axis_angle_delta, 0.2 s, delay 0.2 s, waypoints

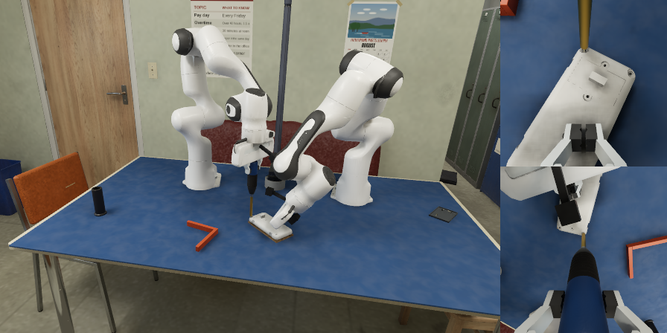R 369 -53 233, 0 -1 -100, 87 -49 0, 37. L 394 43 45, -16 -62 -77, -97 24 0, 4. Camera 1489 128 681, -92 -16 -36, -18 98 2

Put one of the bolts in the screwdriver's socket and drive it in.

right position: 0.0 -0.1 -0.7; rotation: 0.37 0.87 0.33 0.2; gripper: 2.7
left position: -0.1 0.0 -0.3; rotation: -0.88 -0.48 0.00 0.4; gripper: 0.7
